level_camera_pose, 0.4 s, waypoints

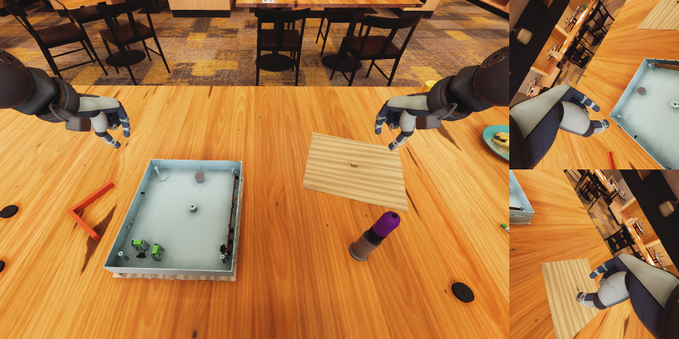R 268 306 343, 0 100 0, -26 0 97, 20, tips 13 16 105, 13 62 106, 6 37 62, -8 34 55. L -272 308 342, 0 100 1, -26 1 -97, 10, tips 13 -23 105, 12 -56 106, 5 -36 62, -8 -34 55. Base. Head 0 50. Camera 568, 0 77 64, 100 0 0
R567577336500600500474500597020t500500500i500500500m500500500r500500500 L432577335500600501474501403010t500500500i500500500m500500500r500500500 B500500500 E500500

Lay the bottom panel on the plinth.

R567576335500600500474500597020m499500499 L432577335500600501474501403011m500500499r500500499 B532546498
